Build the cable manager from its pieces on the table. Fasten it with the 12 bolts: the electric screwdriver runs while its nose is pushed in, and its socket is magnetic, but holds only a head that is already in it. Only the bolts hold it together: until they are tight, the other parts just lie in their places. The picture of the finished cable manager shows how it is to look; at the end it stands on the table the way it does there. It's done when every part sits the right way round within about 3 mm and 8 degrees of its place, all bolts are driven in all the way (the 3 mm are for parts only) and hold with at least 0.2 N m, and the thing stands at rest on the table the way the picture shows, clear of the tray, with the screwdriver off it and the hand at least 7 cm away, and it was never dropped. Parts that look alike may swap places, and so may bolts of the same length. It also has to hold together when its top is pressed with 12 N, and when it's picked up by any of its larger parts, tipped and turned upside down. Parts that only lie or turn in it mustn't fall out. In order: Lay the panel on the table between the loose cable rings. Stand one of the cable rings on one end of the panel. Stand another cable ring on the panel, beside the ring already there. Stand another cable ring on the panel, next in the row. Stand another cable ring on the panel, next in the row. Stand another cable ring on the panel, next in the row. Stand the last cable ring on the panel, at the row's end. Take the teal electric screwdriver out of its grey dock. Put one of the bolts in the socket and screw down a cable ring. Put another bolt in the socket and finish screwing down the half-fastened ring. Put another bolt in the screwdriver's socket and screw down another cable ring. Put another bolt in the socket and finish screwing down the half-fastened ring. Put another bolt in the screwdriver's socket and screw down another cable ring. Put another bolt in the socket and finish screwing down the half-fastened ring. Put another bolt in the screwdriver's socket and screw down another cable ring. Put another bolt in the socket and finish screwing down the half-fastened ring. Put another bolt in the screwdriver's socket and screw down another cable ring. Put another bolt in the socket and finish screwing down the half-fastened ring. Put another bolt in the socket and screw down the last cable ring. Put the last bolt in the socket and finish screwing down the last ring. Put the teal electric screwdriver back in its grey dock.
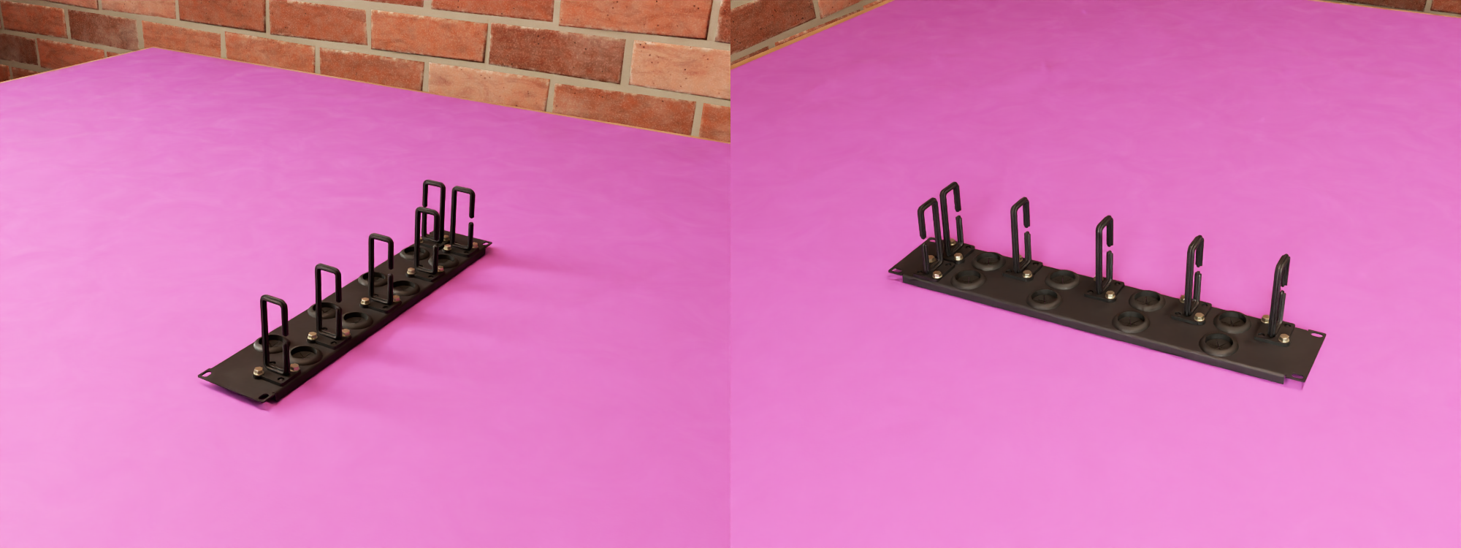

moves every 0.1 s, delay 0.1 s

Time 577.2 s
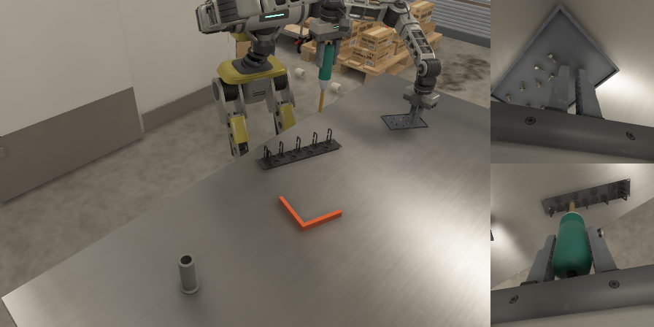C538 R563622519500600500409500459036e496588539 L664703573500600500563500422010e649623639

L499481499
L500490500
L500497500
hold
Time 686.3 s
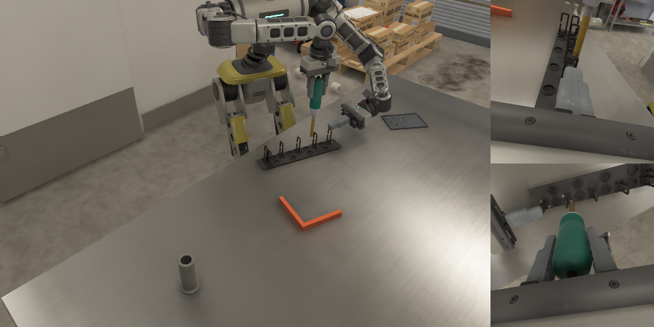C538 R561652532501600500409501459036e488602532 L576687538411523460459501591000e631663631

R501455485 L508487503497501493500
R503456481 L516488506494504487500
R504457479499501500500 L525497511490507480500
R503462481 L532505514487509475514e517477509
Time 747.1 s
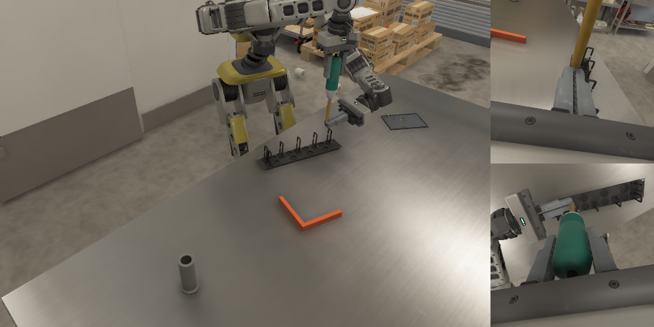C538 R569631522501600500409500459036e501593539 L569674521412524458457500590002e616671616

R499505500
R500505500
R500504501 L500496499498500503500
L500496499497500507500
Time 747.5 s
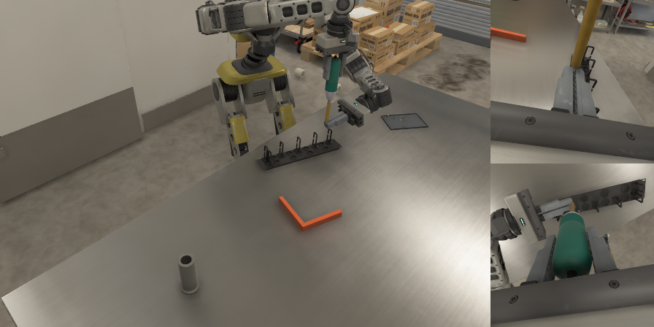C538 R569633521501600500409501459036e500593538 L569674521412524458457500590002e616671616

L499497499495500511500
L499497499493500513500
L499498500493500514500
L499498500495499511500
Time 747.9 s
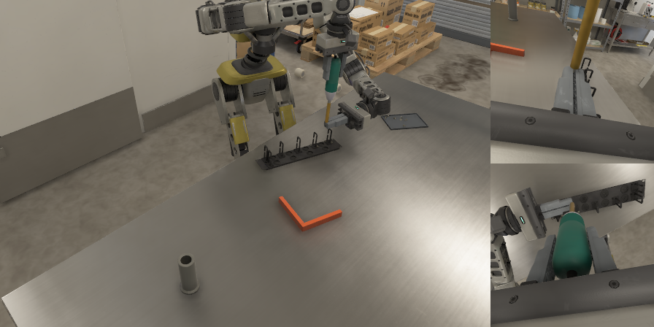C538 R569633522501600499409501459036e500593538 L569674521410507457457501590002e612674616

L500498500497499506500
L500498500499500502500
R500500501
R500498501
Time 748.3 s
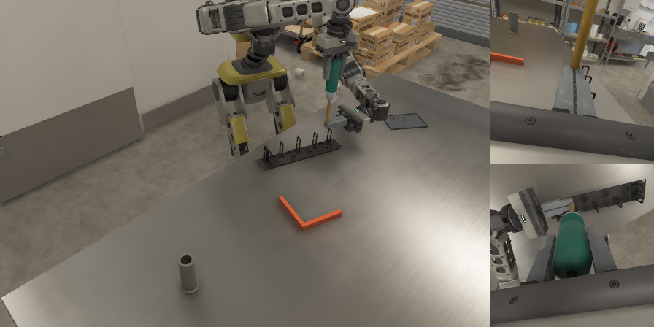C538 R569633522501600499409501459036e500593538 L569674521410499457457500590001e609676616

R500498502
R500499502
R500499501
hold
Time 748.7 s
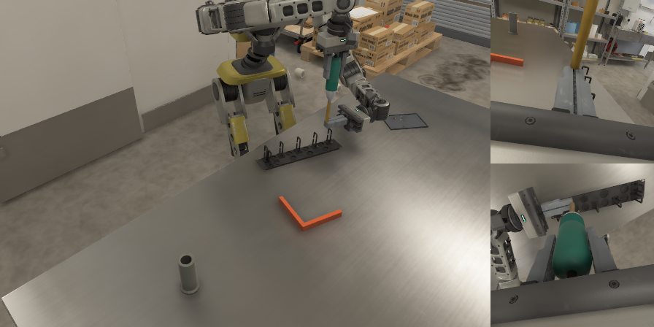C538 R569632522501600499409500459036e500593539 L569673521410499457457501590001e609676616

hold
hold
hold
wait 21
L500500500500500500515
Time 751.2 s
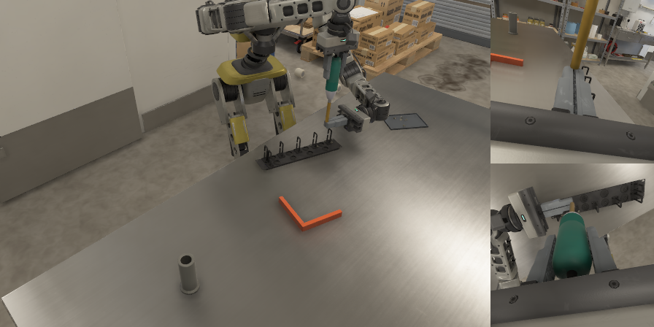C538 R569632522501600499409500459036e500593539 L569673521410498457457500590001e609676616

hold
hold
hold
L500500500500500500506
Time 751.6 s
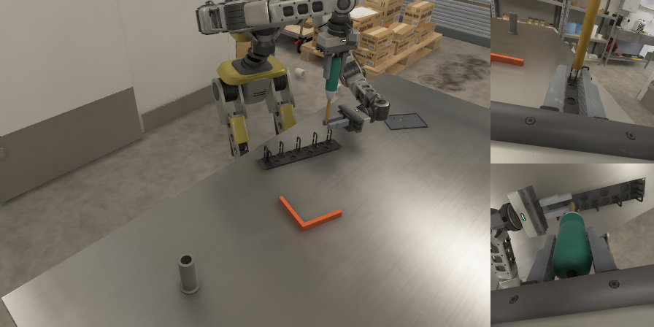C538 R569632522501600500409501459036e500593539 L569673521410498457457500590016e609676616

R500496500
R500494500 L501500501
R498491501 L504500503
R494493502 L507501507501500499492
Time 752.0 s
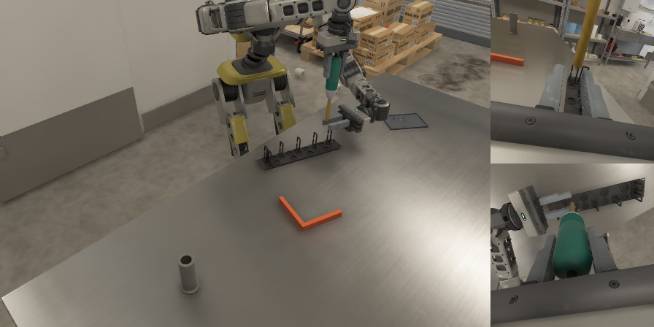C538 R569631522501600500409501459036e501592539 L569674521410498457457500590022e609676616

R485506503500501501500 L506505514503501495500
R477522505 L502510521504501491486e510502518
R474533507 L493515524506501487500
R475536509 L484519524507502485500
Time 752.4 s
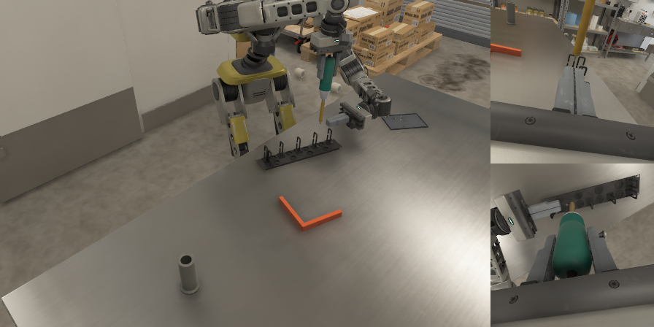C538 R565632523500600500409500460036e494594536 L571675525410504457457500590000e612676622

R480535507 L482521514505502489500
R486532503 L485521503502501495500
R493529501 L490518498
R497524501 L495514498
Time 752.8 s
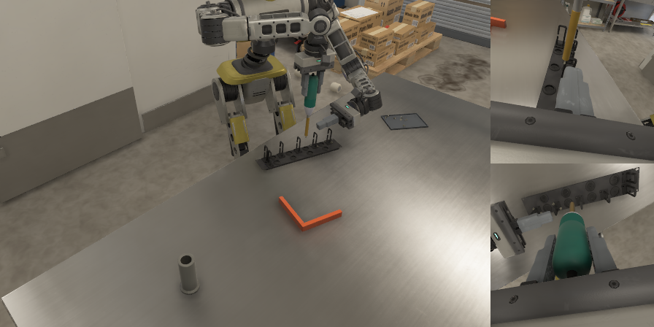C538 R554650526500600500409500460036e483601531 L565685533411524460459500591000e614677627

R498518501 L499510499
R498511500 L500509501501500499500
R499505499 L501509501
hold
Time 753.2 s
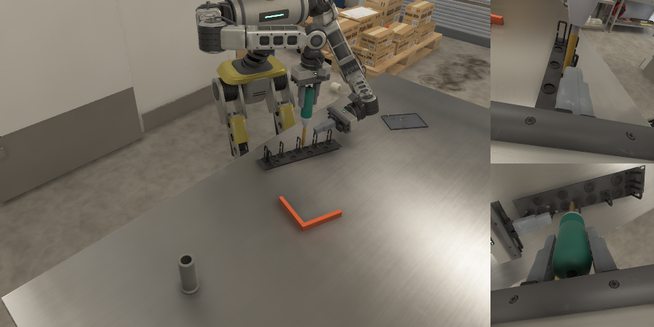C538 R553659526500600500408500460036e481605530 L563687532411522460459501591000e612678626

hold
hold
hold
hold
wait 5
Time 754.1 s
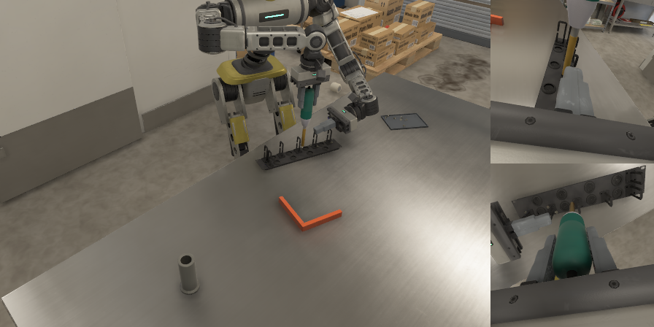C538 R553659526500600500408500460036e481605530 L563687532411522460459501591000e612678626

hold
hold
hold
hold
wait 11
